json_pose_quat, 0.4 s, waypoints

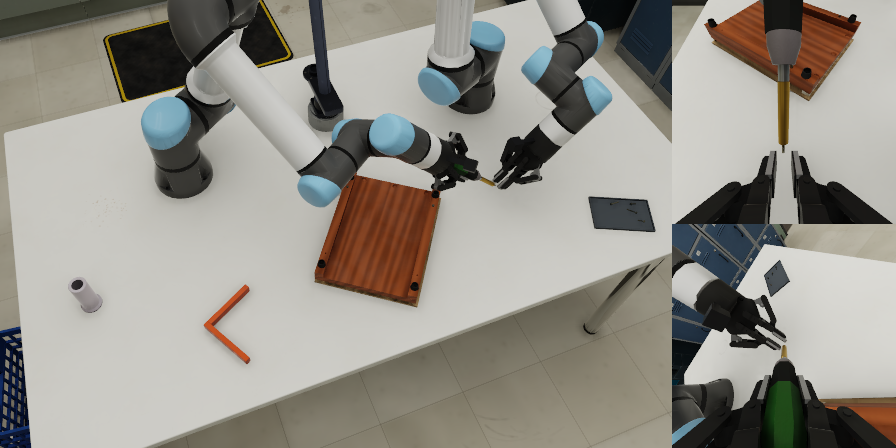R 422 175 189, -1 70 -71, 60 -56 -57, 28. L 422 310 95, 0 -59 -81, -100 0 0, 16. Camera 1102 -385 1228, -52 19 -83, 35 94 0
{"right": {"position": [0.422, 0.175, 0.189], "rotation": [0.363, -0.877, -0.294, -0.116], "gripper": 0.028}, "left": {"position": [0.422, 0.310, 0.095], "rotation": [0.219, 0.673, -0.672, 0.218], "gripper": 0.016}}

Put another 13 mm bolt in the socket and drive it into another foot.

{"right": {"position": [0.428, 0.097, 0.222], "rotation": [0.322, -0.905, -0.265, -0.088], "gripper": 0.000}, "left": {"position": [0.447, 0.368, 0.117], "rotation": [0.159, 0.537, -0.794, 0.234], "gripper": 0.008}}
